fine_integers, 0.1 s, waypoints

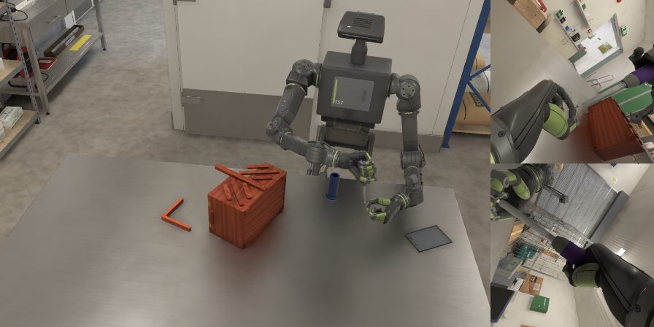R 623 132 1062, 73 68 -8, -67 73 14, 0, tips 35 63 103, 20 37 69, 6 36 68, -9 33 63, -22 38 55. L 554 125 875, 15 -99 -1, -98 -15 9, 0, tips 19 -41 106, 19 -53 107, 7 -45 63, -10 -43 56, -22 -42 51. Base. Camera 1984 52 2090, -77 -21 -60, -27 96 1
62254,13194,106209,-5090,16189,6732,0,3495,6332,10291,1979,3683,6891,569,3594,6818,-927,3255,6347,-2219,3801,5459,55363,12505,87550,13622,-10650,12481,0,1896,-4077,10554,1901,-5324,10695,678,-4497,6264,-1032,-4286,5581,-2178,-4156,5091,0,0,0

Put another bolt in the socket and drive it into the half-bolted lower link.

62238,13196,106253,-5097,16241,6721,0,3388,6554,10168,2147,4376,5786,496,4394,5917,-931,4356,5247,-2218,3806,5461,55346,12509,87560,13621,-10657,12485,0,1828,-5074,9954,2155,-4226,9904,679,-4501,6259,-1052,-4319,5557,-2123,-4115,5081,10,-15,-5
